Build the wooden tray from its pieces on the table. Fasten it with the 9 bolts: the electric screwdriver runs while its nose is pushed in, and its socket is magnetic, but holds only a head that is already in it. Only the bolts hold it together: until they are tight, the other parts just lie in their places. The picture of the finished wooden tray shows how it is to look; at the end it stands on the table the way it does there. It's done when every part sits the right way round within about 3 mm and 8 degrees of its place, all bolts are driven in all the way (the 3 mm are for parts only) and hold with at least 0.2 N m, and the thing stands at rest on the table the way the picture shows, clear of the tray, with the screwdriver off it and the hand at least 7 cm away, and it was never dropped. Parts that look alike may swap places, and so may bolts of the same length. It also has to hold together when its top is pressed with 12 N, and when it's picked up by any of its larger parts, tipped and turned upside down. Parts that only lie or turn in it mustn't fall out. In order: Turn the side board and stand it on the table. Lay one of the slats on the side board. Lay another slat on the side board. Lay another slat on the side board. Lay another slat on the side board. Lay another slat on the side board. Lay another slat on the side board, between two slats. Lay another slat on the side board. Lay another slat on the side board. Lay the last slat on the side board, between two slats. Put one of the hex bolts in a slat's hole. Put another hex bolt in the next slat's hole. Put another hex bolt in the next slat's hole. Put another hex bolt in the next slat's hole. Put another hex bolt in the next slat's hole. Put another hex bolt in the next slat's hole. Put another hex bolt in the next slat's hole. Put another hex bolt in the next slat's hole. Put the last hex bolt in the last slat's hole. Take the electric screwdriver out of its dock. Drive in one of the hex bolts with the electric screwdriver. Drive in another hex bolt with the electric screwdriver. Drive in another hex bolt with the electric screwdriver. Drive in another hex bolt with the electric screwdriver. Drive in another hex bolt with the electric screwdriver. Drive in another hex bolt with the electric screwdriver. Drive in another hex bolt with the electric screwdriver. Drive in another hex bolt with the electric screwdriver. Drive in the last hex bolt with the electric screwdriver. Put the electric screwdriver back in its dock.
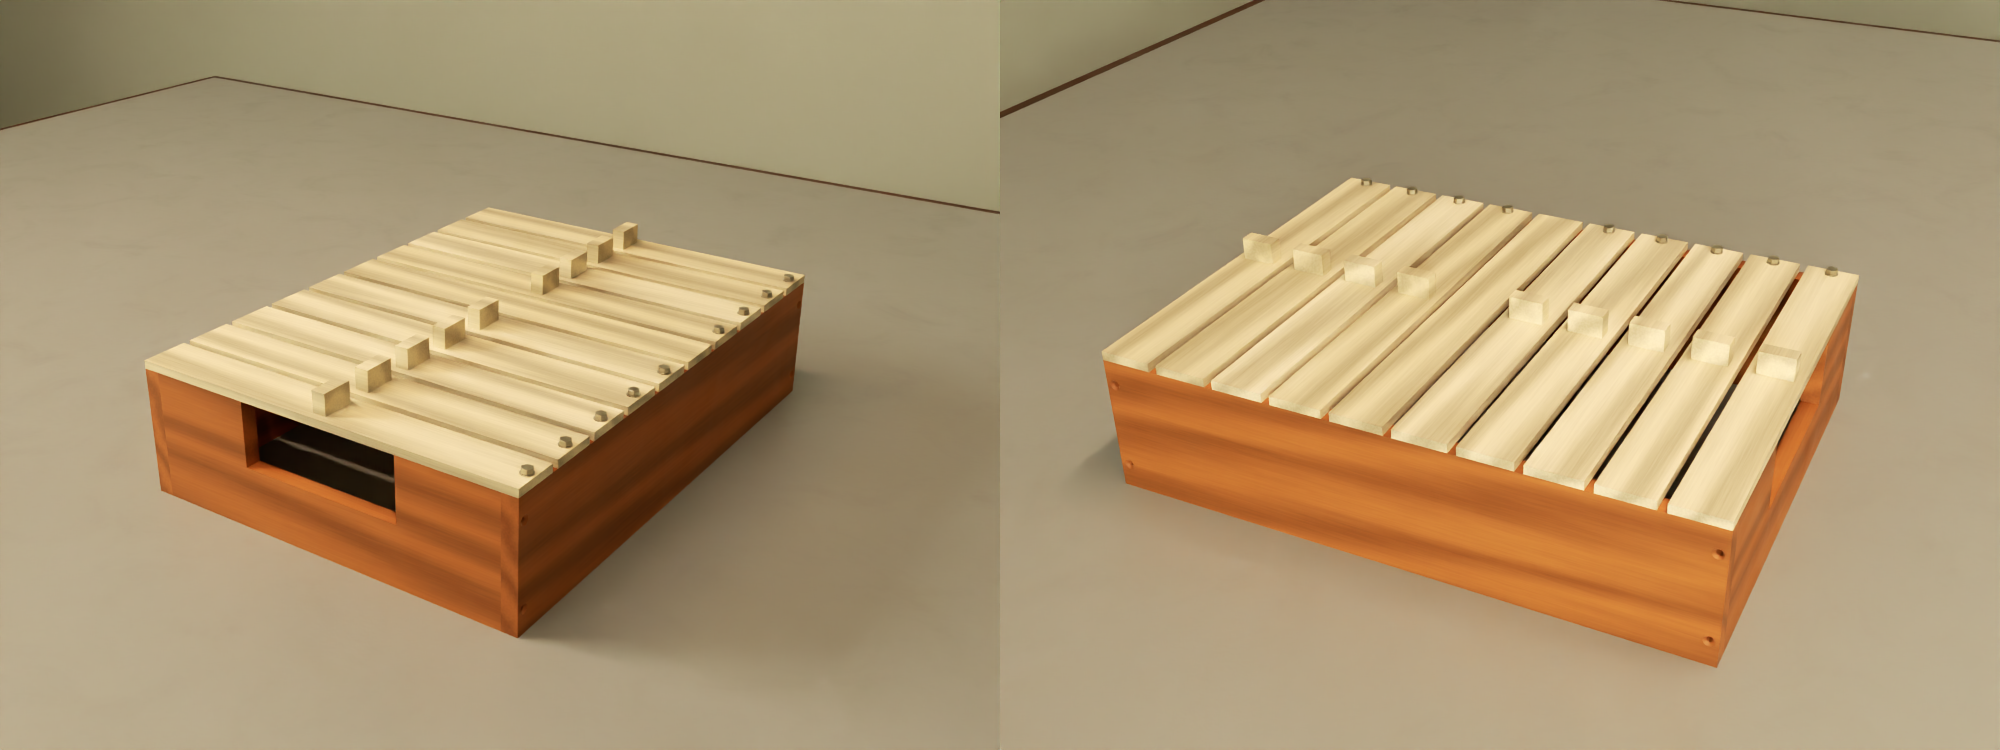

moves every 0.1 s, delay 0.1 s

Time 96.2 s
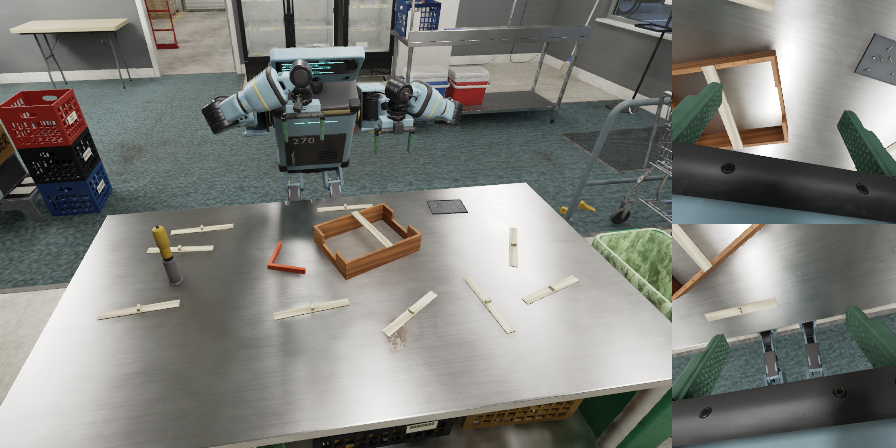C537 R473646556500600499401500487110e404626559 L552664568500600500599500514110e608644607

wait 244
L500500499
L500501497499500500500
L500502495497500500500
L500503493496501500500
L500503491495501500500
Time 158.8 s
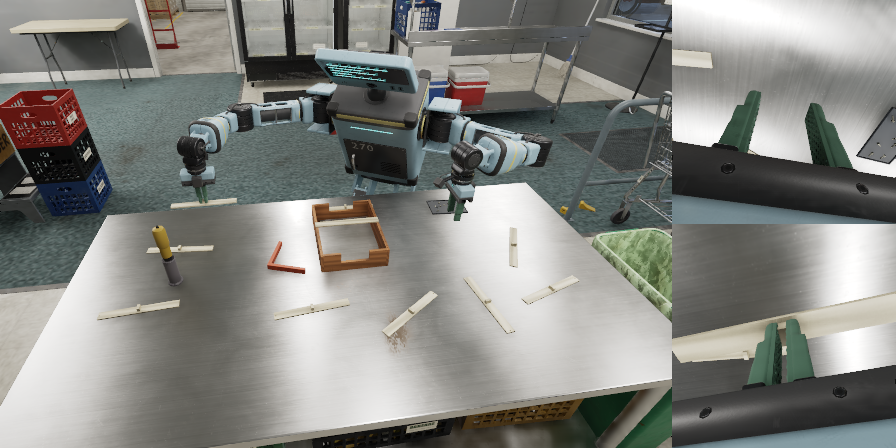C537 R384700545499600500598501518007e406649619 L597692509500600500486500599044e665651543

R549496492
R549500492500501499500
R550501492
R551500492e503497492
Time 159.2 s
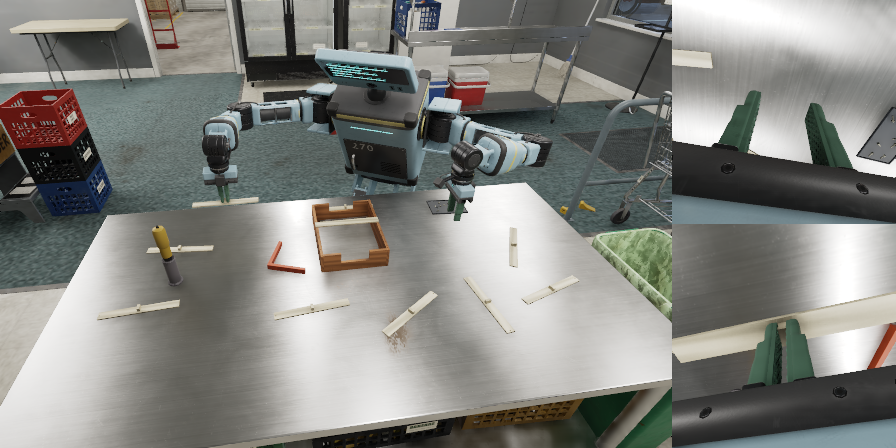C537 R406699541499600500599501517007e406649618 L597692509500600500486500599044e665651543

R550500493
R550499493
R549501493
R549499493500501500500
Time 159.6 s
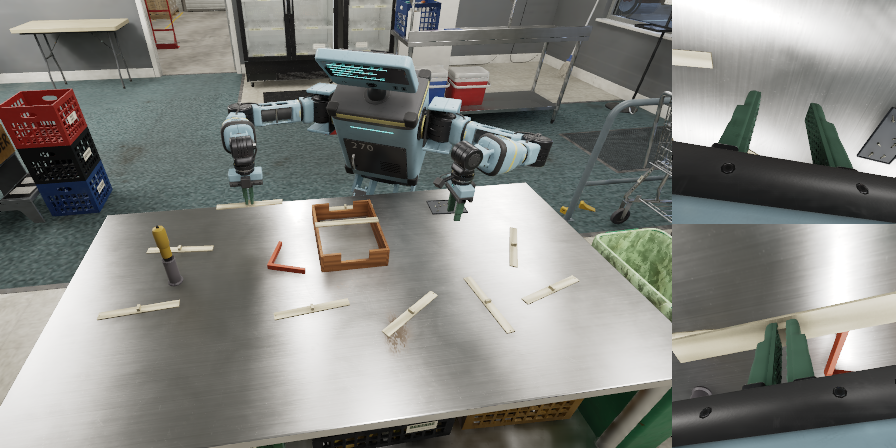C537 R428699538499600499599501517007e408649613 L597692509500600500486500599044e665650543

R549498494
R549498494e511495478
R548499494 Le500500499
R548498494
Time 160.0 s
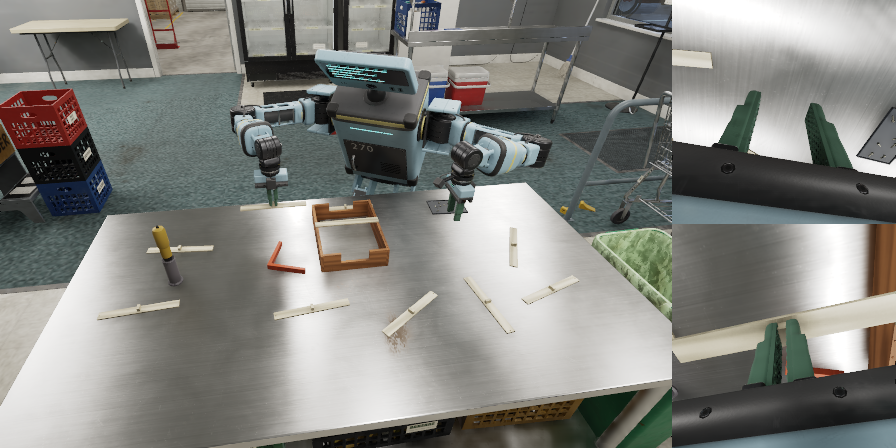C537 R449699535499600500599501516007e413647603 L597693509500600500486500599044e665651543

R549497493
R549500493
R549500493
R548500493500501500500
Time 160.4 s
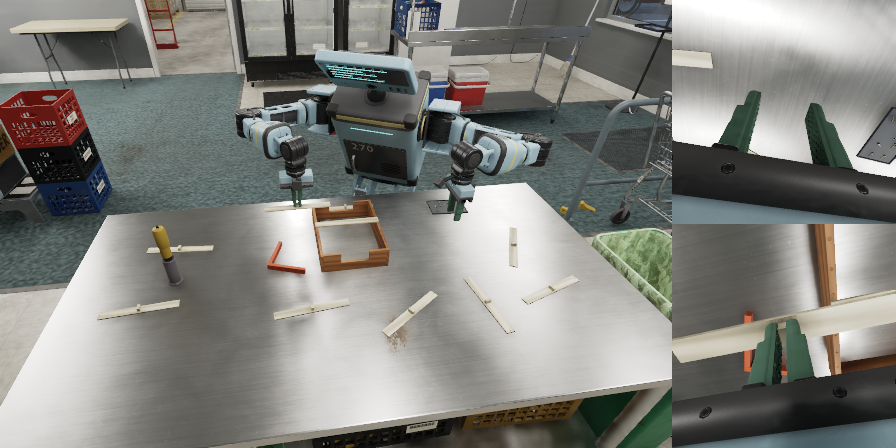C537 R471698532499600499599501516007e422646591 L597692509500600500486500599044e665650543

R548499491
R549499490
R550499491
R550500493
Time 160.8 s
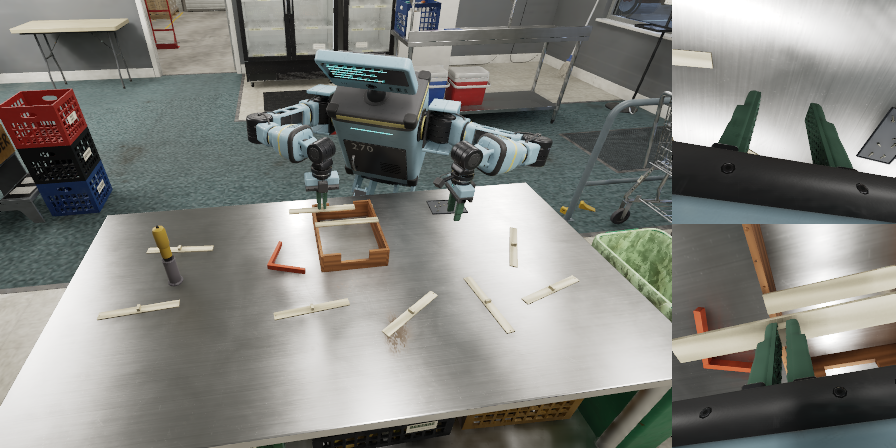C537 R493698528499600499599501515007e435646578 L597692509500600500486500599044e665650543

R549502495
R541510496500501499500
R527522496
R512524497
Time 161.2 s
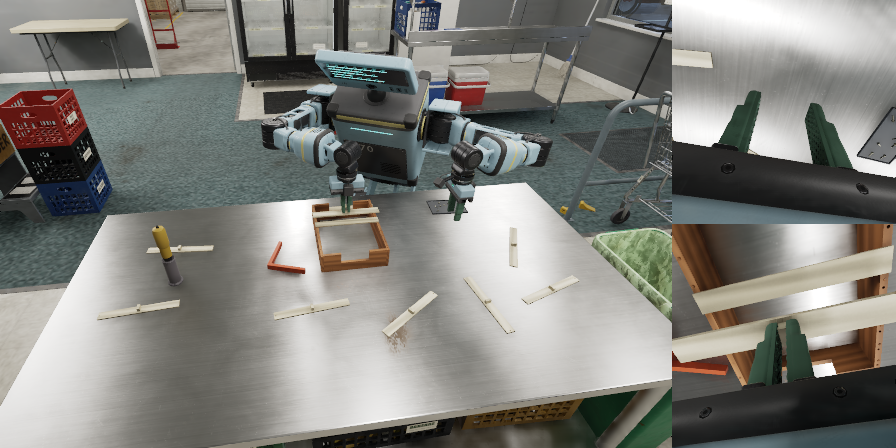C537 R511702526499600499599501514007e448649571 L597692509500600500486500599044e665650543

R503518499
R500510499
hold
R500500500
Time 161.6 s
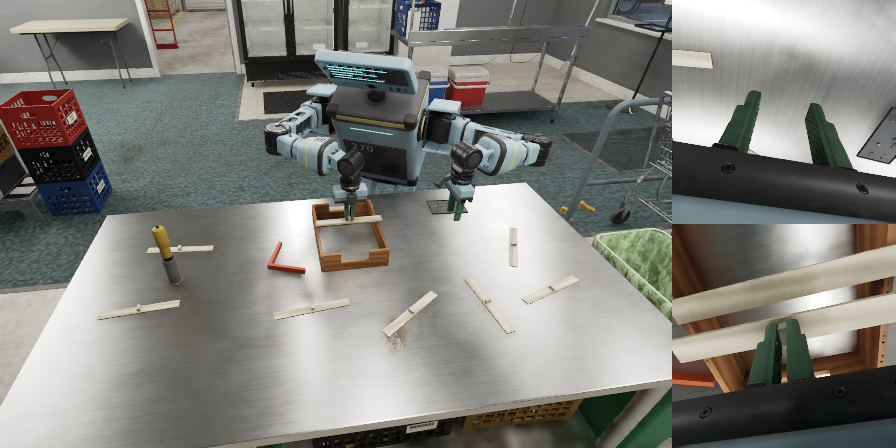C537 R512708525500600499599500514007e449652570 L597692509500600500486500599044e665650543

hold
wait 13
R500501500
R499503500
R499506500
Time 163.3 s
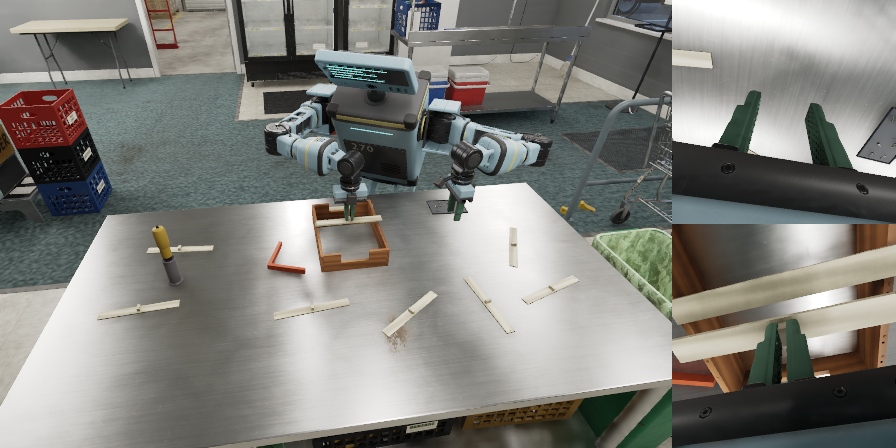C537 R511708525500600499599500514007e448652570 L597692509500600500486500599044e665650543

R499509500501500500500
R499510500
R500509500
R500507500
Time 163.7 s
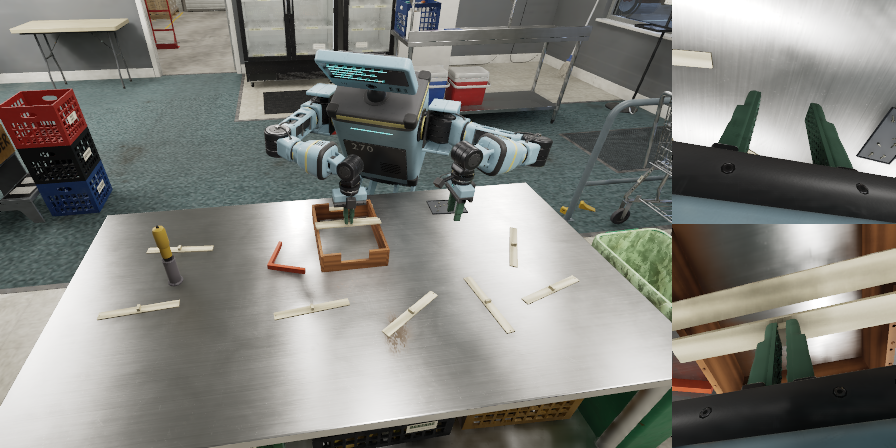C537 R511712525500600500599500514007e448654570 L597692509500600500486500599044e665650543

R500505500
R500503500
R500503500
R500503500
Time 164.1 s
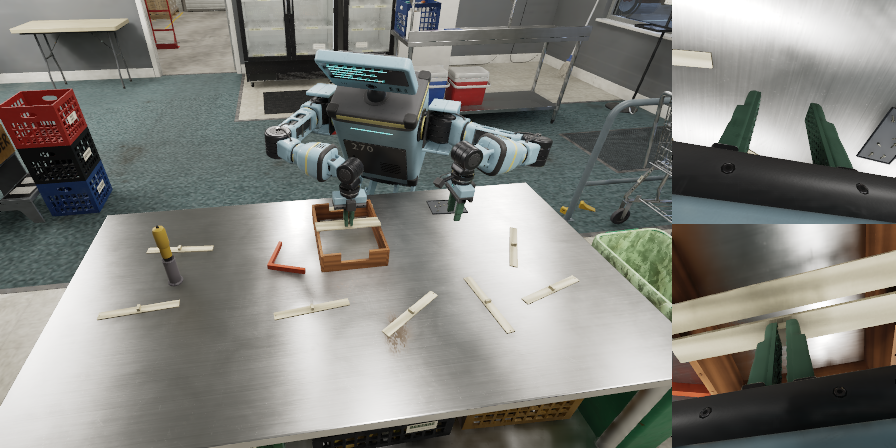C537 R511714525500600500599500514007e449655570 L597692509500600500486500599044e665650543

R500503500
R500503500
hold
hold
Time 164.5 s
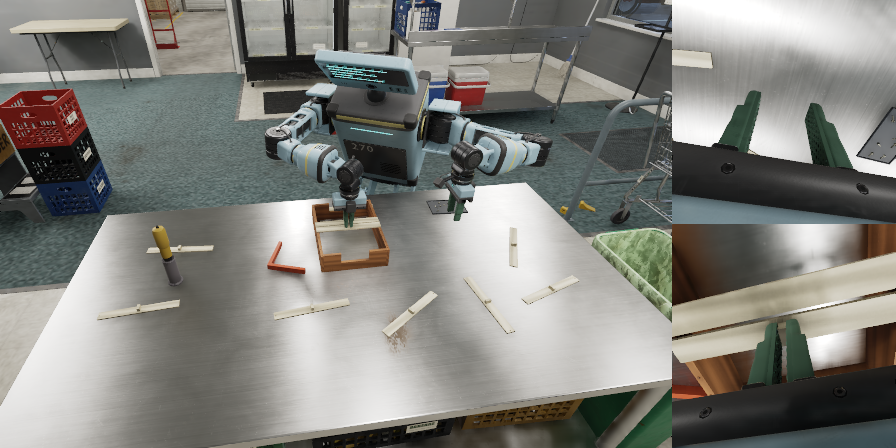C537 R511715525500600500599500514007e449656570 L597692509500600500486500599044e665650543

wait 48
R500500500500500500514 L501500499
L502501494
R500499500 L505503486500499500503
R500494500 L508506476500498500500
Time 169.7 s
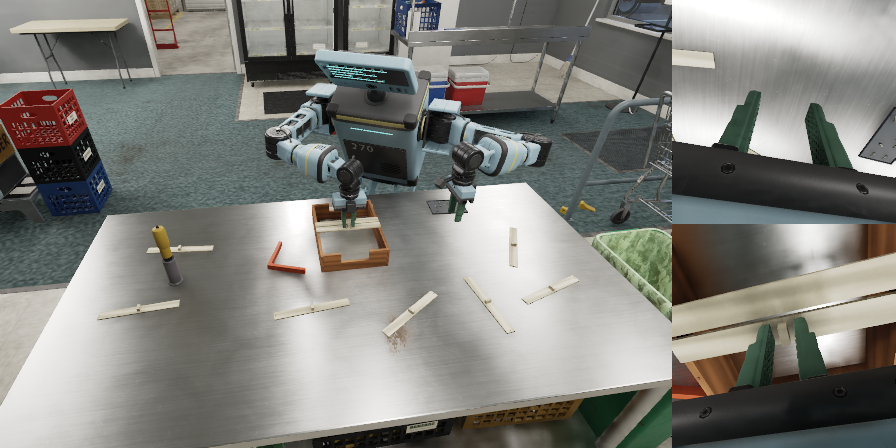C537 R511715525500600500599500514021e449656570 L598693506500600500485500599044e665651543

R500487500 L511509467500497500497
R499475500 L514511459500497500500
R495467502 L517512454500496500500
R483468510500500500504 L517511452500496500500
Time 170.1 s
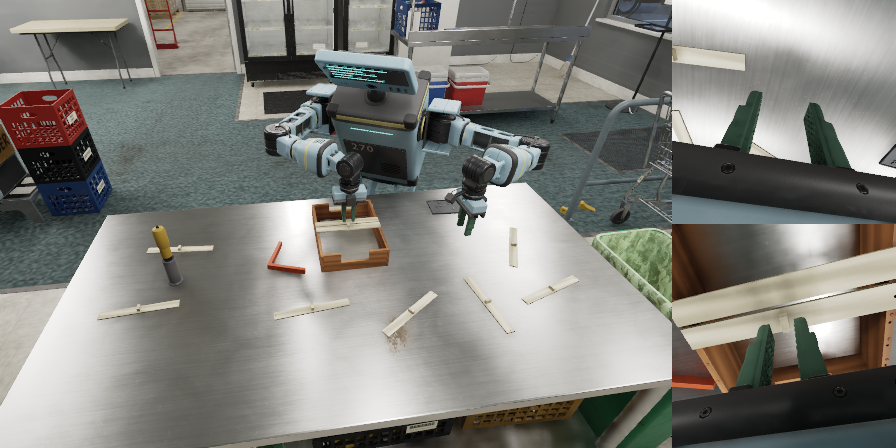C537 R510705526500600500599500514021e447650571 L604697489499600501480499598041e662652539

R470476519 L516511451499496499497
R462487524 L515511452499496499500
R458495527501500500497 L515511452499496500500e478500482
R457497528 L516512452499496500500
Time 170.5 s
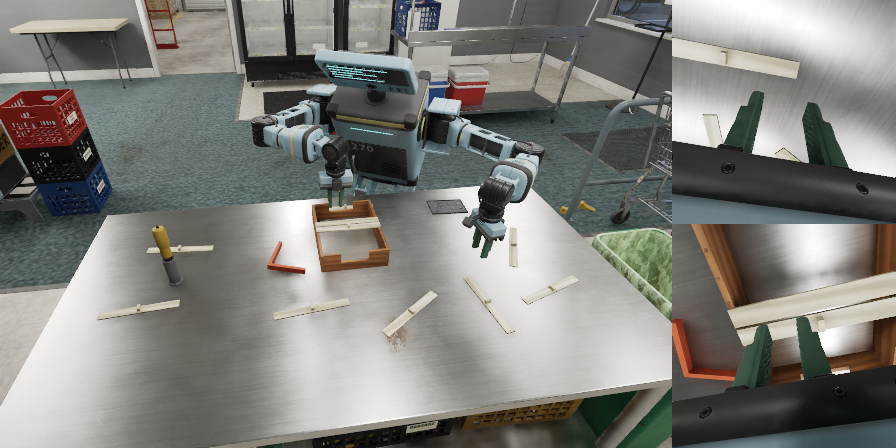C537 R495698536500600500599500514022e432647581 L611702467500600501474499597038e653653532

R457497528500500500500 L516515455499496500500
R457499528 L512522466499497500500
R456497528 L507526477499498499503
R455497527 L503522488
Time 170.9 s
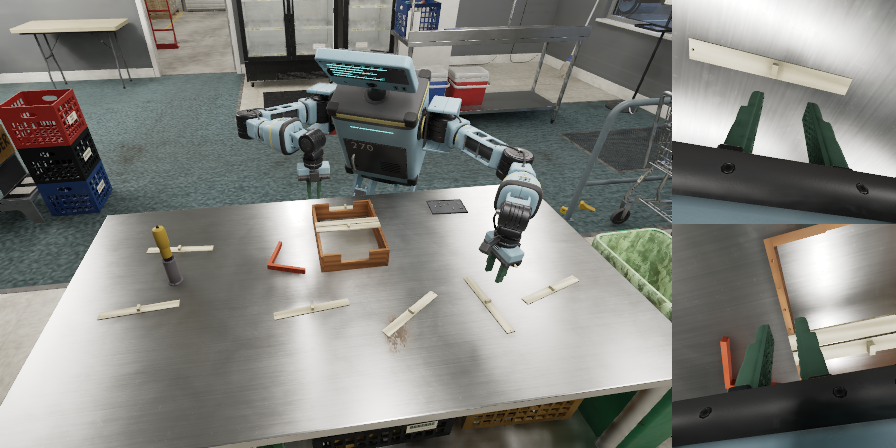C537 R475697548500600499599500514022e417647598 L617711452500600501470499595041e642656525

R454496526 L500514496499500500495
R455495525
R457495525 L499501500
R457496525500500501500
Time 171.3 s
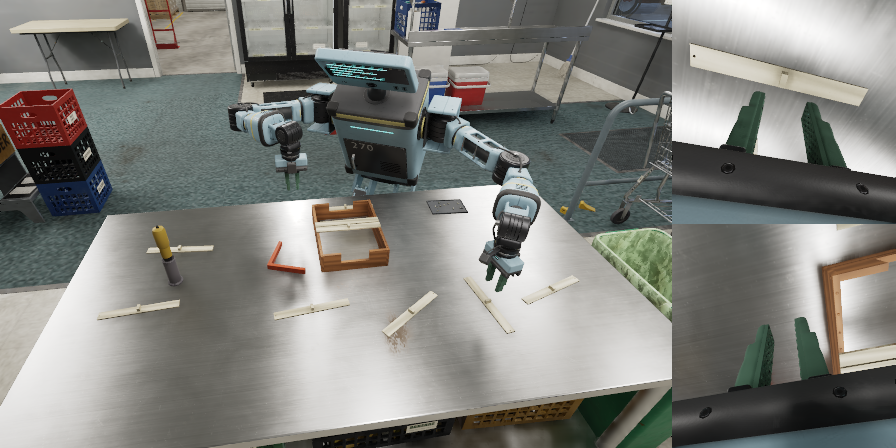C537 R455695560500600500599500514022e406648618 L617715451500600501470499595036e641657524

R456498526
R456498526
R459497525
R463497523
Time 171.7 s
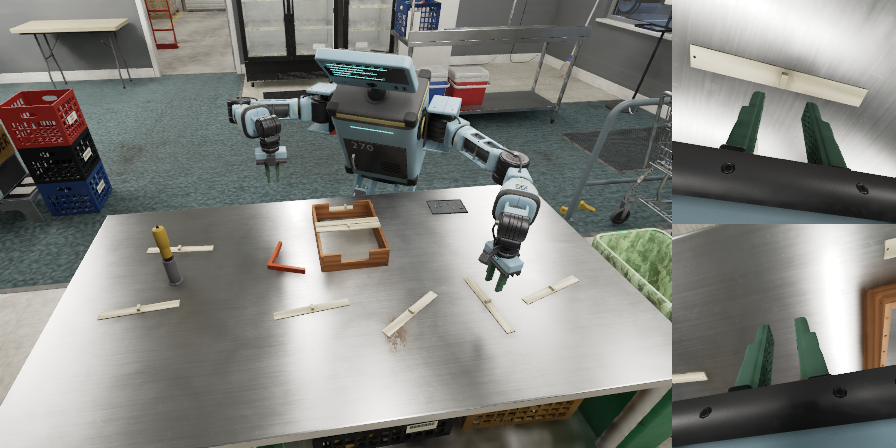C537 R436693571499600499599501514022e402650639 L617715451500600501470499595036e641657524

R468498519
R478499513
R487499508
R494499504
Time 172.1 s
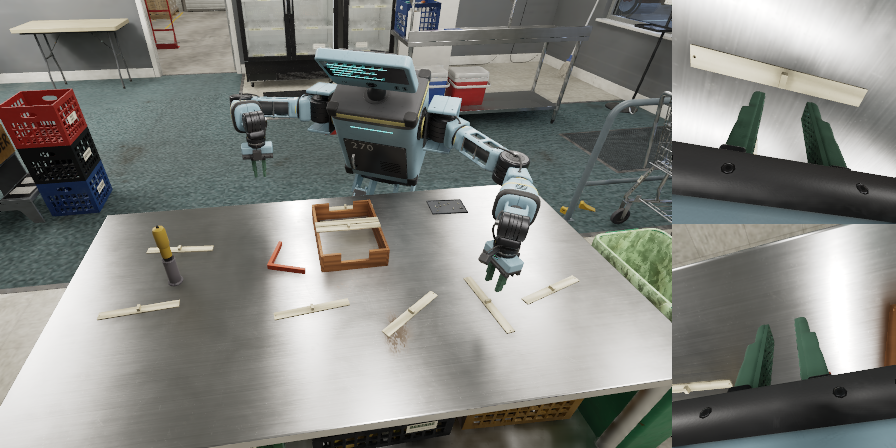C537 R426693578499600500599501514022e402650650 L617715451500600501470499595036e641657524

hold
hold
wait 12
L500501500500500500497
L500505500
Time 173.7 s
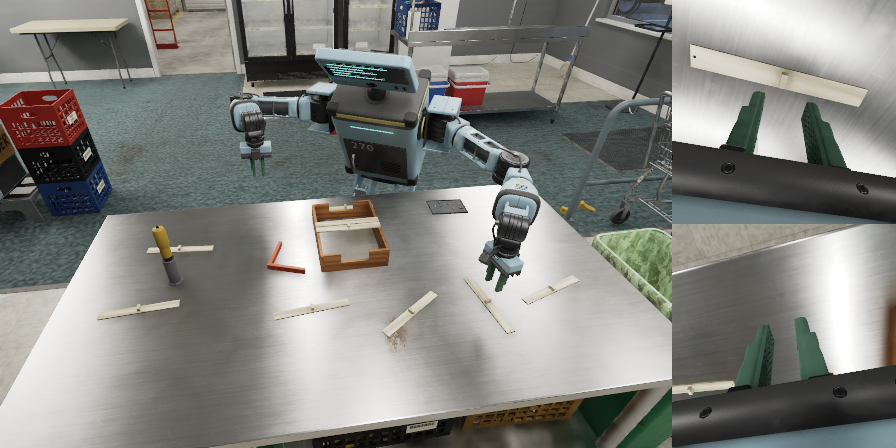C537 R426693578499600500599501514022e402650650 L617715451500600501470499595033e641658524

L500510500500501500492
L500518500
L500525501500501500497
L500530501500502500500
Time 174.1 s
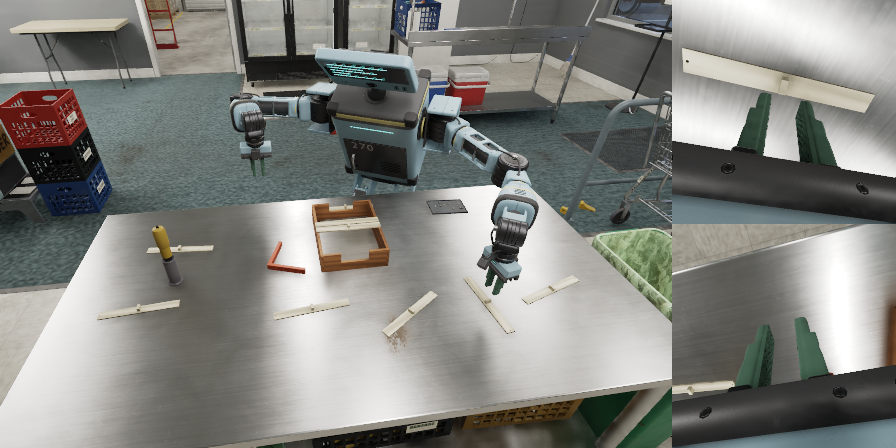C537 R426693578499600500599501514022e402650650 L617723451500600501471499596022e640661524

L500529500
L500521500
L501512500
L500507500
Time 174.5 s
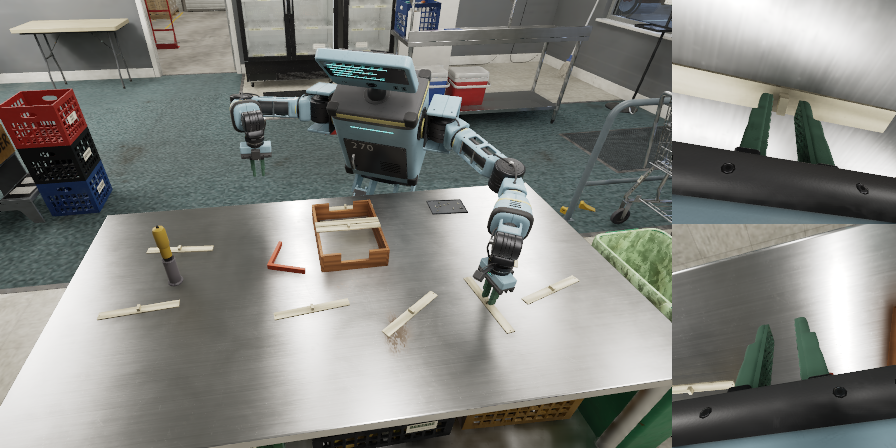C537 R426693578499600500599501514022e402650650 L617732451500600501472499596022e639665524

L500504500
hold
hold
L500500500500500500478
hold
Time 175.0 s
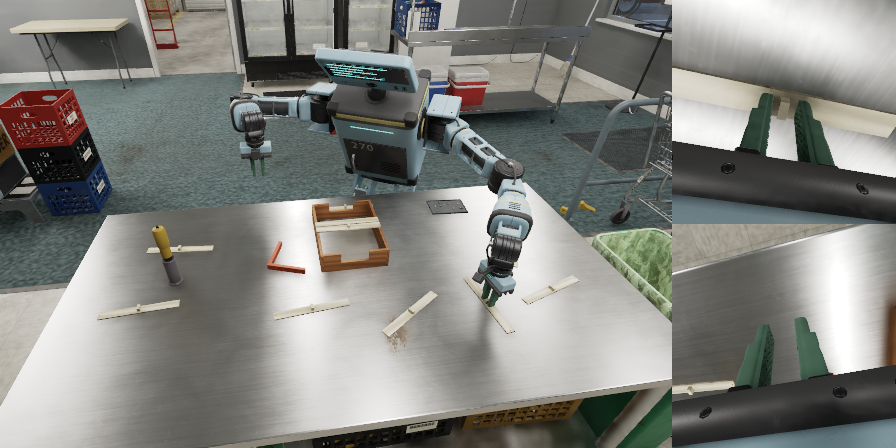C537 R426693578499600500599501514022e402650650 L617733451500600501472499596022e639665524

hold
hold
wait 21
L500499500
L500495500
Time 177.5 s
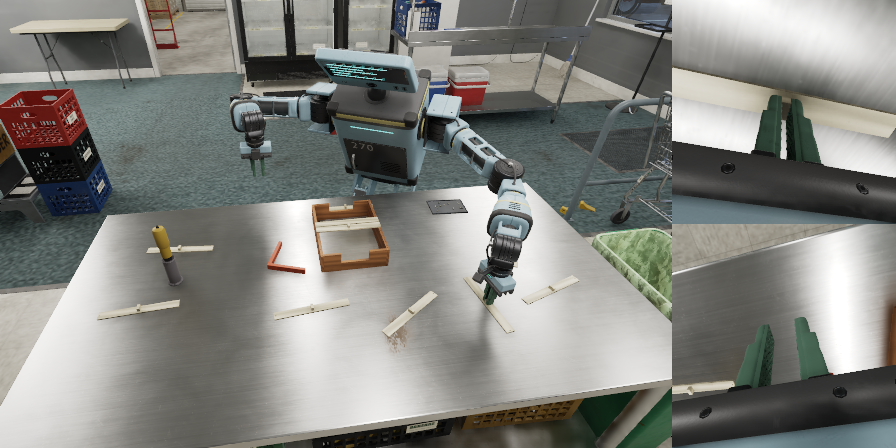C537 R426693578499600500599501514022e402650650 L617733451500600501472499596007e639665524

L500488500
L500476501
L499465501
L498456501500499500500
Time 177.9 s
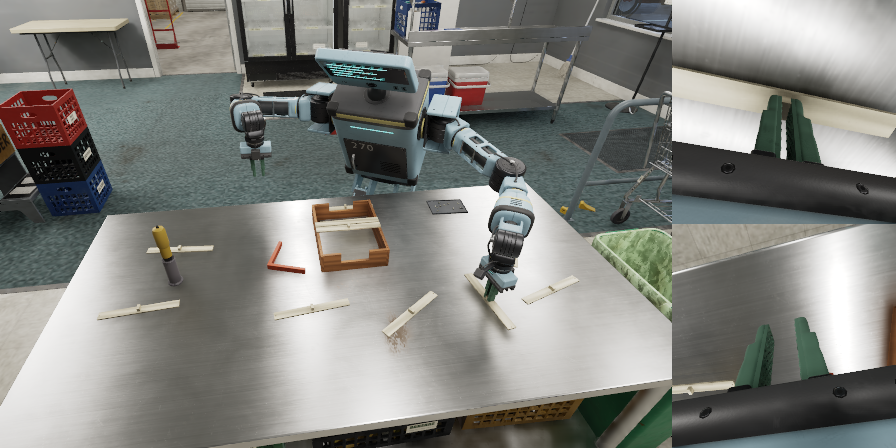C537 R426693578499600500599501514022e402650650 L617725452500600500472500596007e641661524

L495452502500498500500
L487453506500495500500
L477459510500491500500
L466471516501486500500
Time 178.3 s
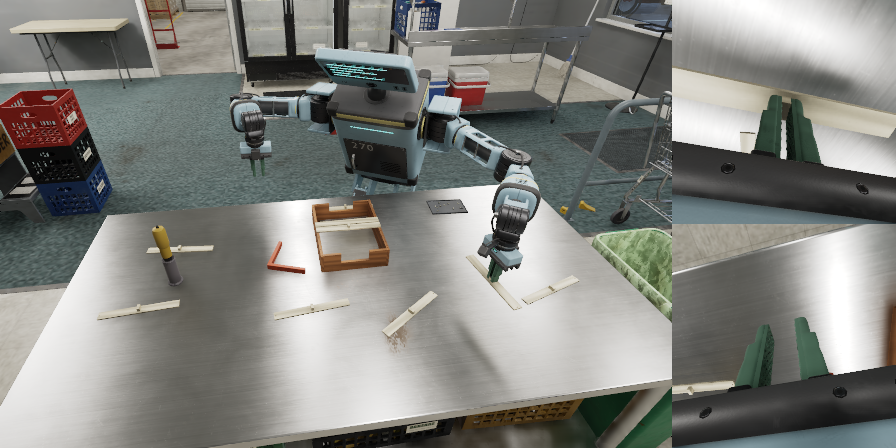C537 R426693578499600500599501514022e402650650 L612705454500600500466500594007e642654525

L458484520501483500500
L455494522500482500500e495496497
L454499523500482500500
L454500523501482500500
